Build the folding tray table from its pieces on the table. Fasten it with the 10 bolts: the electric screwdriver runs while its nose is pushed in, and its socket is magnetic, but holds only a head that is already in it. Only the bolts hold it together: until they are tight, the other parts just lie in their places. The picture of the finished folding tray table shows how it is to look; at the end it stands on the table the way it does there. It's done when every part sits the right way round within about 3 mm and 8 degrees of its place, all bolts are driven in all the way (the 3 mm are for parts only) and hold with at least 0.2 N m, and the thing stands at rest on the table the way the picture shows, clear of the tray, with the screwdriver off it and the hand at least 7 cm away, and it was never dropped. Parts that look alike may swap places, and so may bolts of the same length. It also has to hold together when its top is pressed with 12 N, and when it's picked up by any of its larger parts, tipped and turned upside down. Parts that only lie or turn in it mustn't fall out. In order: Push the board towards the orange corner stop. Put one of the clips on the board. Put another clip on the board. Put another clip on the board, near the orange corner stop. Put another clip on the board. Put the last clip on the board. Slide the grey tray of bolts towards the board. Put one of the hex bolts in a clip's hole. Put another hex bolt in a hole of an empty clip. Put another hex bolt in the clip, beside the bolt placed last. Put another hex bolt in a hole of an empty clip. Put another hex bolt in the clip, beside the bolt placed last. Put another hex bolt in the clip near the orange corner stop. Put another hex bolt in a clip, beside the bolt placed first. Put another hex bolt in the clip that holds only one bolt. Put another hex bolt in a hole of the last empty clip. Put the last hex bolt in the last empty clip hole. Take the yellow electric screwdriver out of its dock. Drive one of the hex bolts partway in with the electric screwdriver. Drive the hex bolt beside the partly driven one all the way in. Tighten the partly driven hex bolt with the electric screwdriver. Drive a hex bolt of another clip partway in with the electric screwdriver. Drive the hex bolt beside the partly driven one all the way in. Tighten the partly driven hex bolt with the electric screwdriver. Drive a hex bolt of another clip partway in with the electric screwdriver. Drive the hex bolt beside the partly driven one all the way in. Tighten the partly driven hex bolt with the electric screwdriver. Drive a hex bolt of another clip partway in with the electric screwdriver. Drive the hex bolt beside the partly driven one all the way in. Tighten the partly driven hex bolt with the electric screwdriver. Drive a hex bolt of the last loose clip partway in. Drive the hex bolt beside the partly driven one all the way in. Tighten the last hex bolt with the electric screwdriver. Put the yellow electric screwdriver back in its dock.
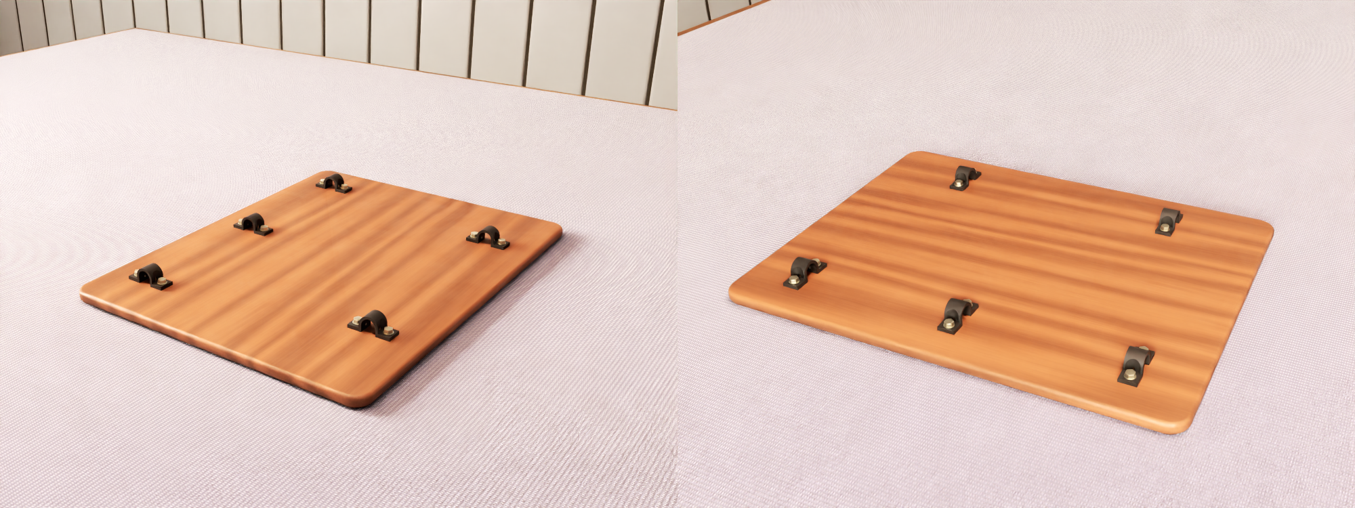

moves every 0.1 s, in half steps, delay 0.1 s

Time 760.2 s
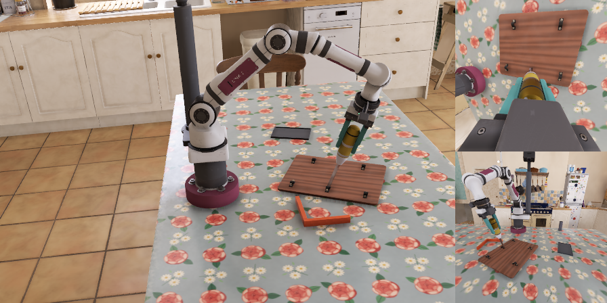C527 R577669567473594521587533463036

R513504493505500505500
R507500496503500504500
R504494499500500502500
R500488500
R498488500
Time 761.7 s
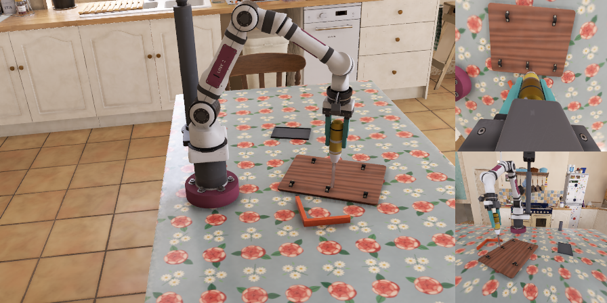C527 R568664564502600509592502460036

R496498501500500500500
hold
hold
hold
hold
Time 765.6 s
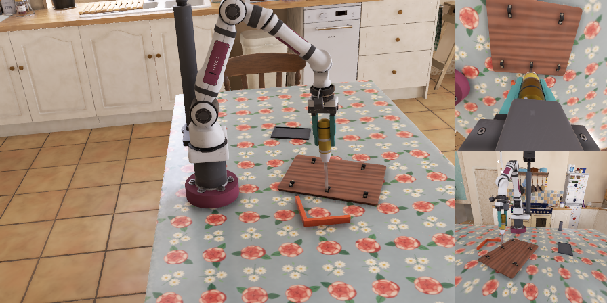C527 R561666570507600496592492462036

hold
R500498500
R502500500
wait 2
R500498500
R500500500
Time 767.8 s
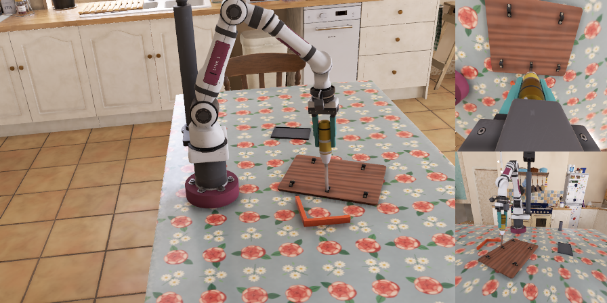C527 R562667570507600496592492462036

hold
hold
hold
R502500498500500500500
R501498496
R502498491502500502500
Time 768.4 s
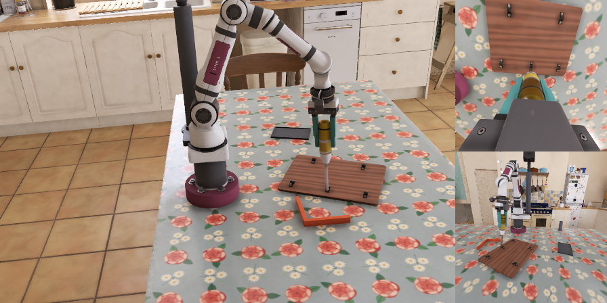C527 R562667570507600497592492461036

R502498489504500501500
R502498489504502501500
R502500489504502501500
R502500487507500503500
R502500487507500503500
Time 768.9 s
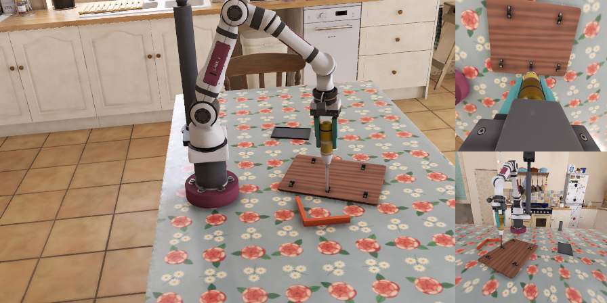C527 R562667568506600502592495460036

R502498489504500501500
R502498491502500502500
R501500496502500502500
hold
R500500498
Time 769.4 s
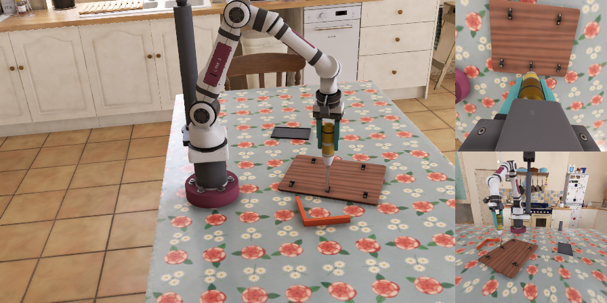C527 R563667566505600508592499461036

hold
hold
R500498500
hold
hold
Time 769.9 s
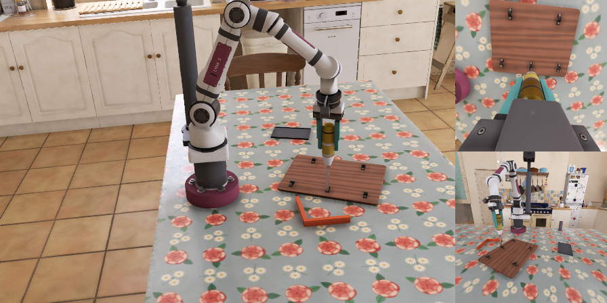C527 R563667566505600508592499460036

hold
hold
hold
hold
hold
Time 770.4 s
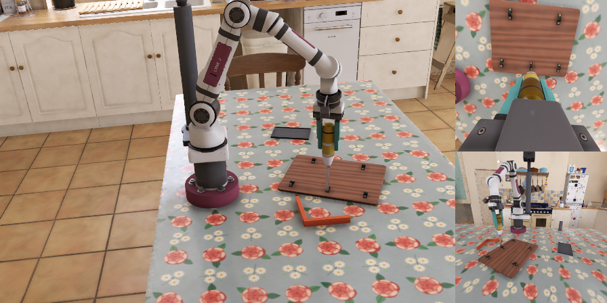C527 R563667566505600508592499461036

hold
hold
hold
R498498500
hold
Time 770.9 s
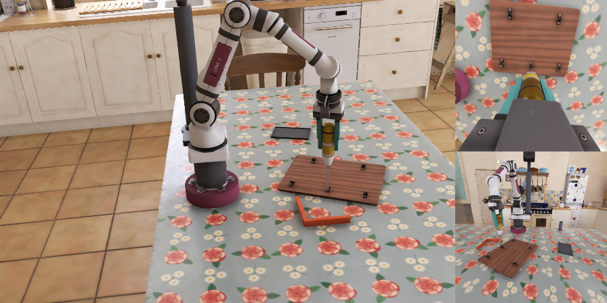C527 R563667566505600508592499460036

hold
R498498500
hold
hold
hold
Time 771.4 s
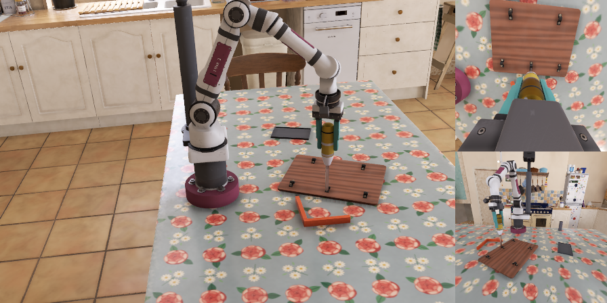C527 R563667566505600508592499461036

R498498500
hold
hold
hold
hold
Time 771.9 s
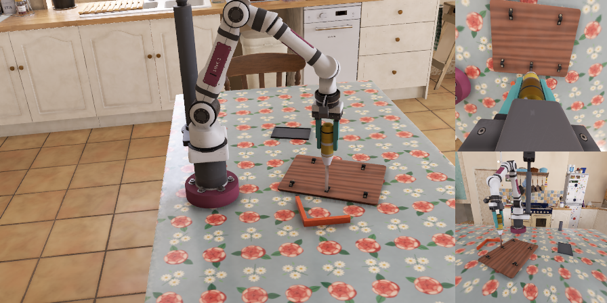C527 R562667566505600508592499460036

hold
hold
hold
hold
hold
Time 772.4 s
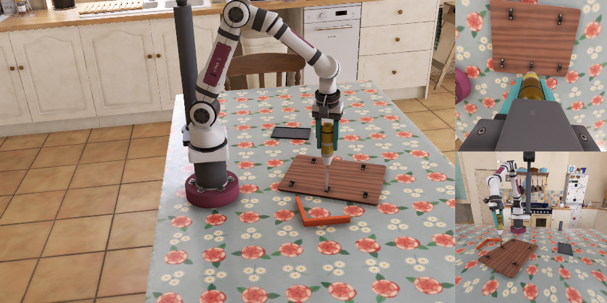C527 R562667566505600508592499460036

hold
hold
R500500500
hold
hold
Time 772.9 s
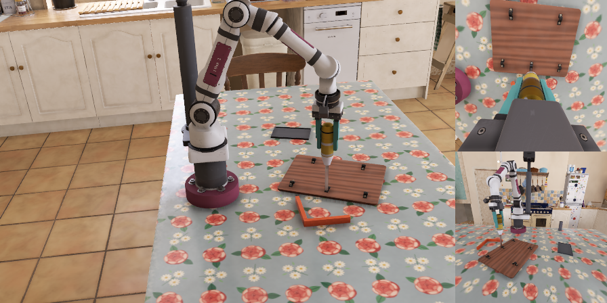C527 R562667566505600508592499460036

hold
hold
hold
hold
hold
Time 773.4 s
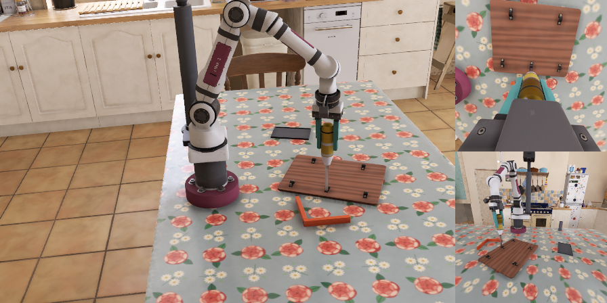C527 R562667566505600508592499460036

hold
hold
hold
hold
hold
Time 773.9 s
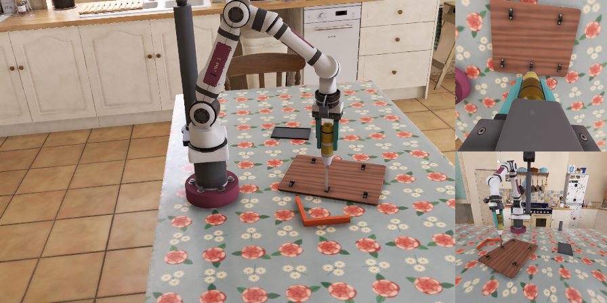C527 R562667566505600508592499460036

hold
hold
hold
hold
hold
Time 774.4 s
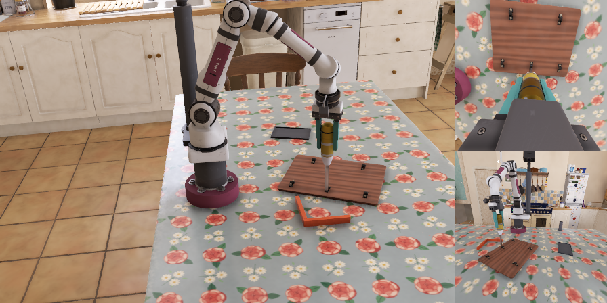C527 R562667566505600508592499460036

R502500500
hold
hold
R502500500500498500500
hold
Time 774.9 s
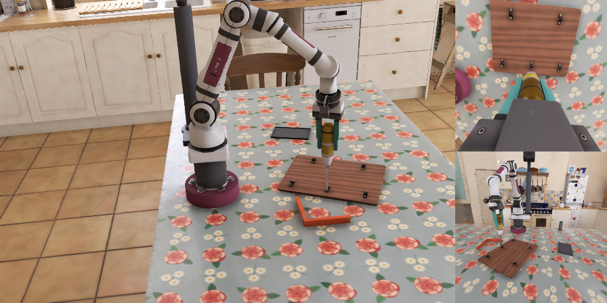C527 R563667566504600508592499461036

hold
hold
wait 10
R498498502
hold
R498498500
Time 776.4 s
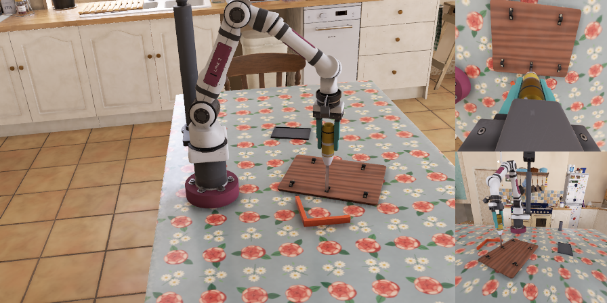C527 R563667566504600508592499461036

R499498496
hold
R502500498
R504500497
R504500499
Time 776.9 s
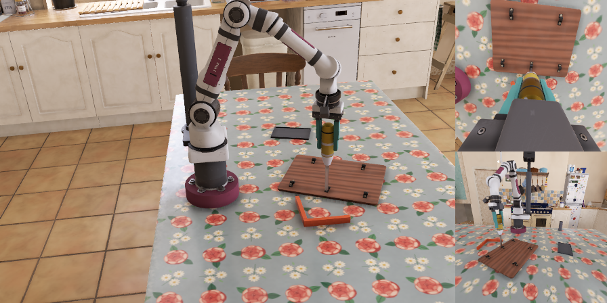C527 R563667566504600508592499461036

R502500502
hold
R500498502
R498498502
hold
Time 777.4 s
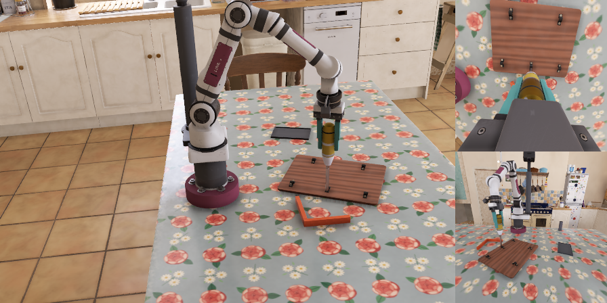C527 R563667566504600508592499461036

R498500500
hold
R500500498
hold
hold
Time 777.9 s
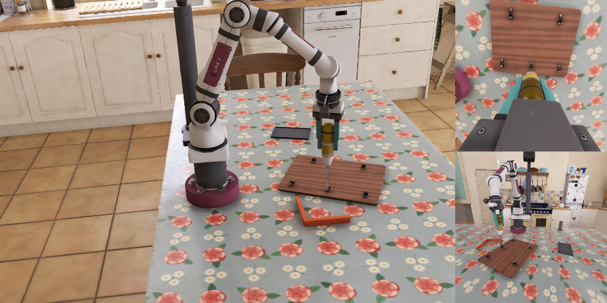C527 R563667566504600508592499461036

hold
hold
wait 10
R500504500
hold
R500506500
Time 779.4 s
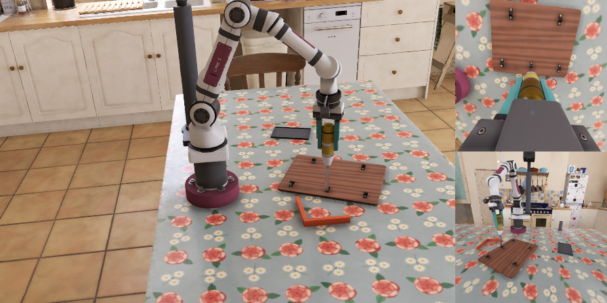C527 R563667566504600508592499461036

hold
hold
R500504500
R500506500
hold
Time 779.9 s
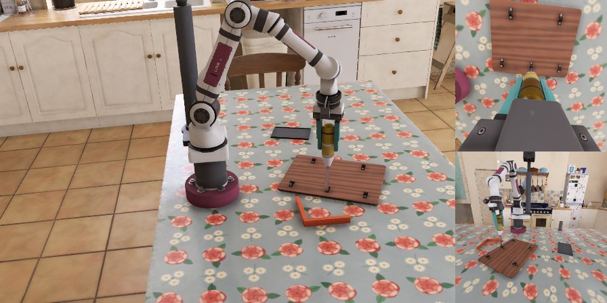C527 R563667566504600508592499461036

hold
hold
R500506500
hold
hold
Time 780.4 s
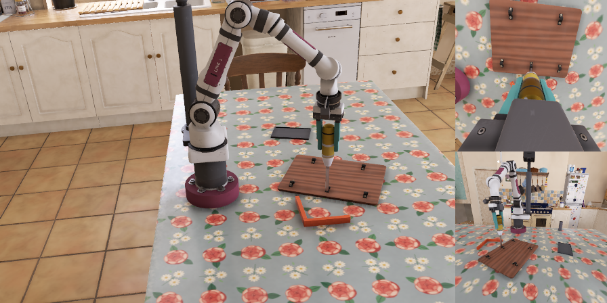C527 R563668566504600508592499461036

hold
R498506500
hold
hold
hold
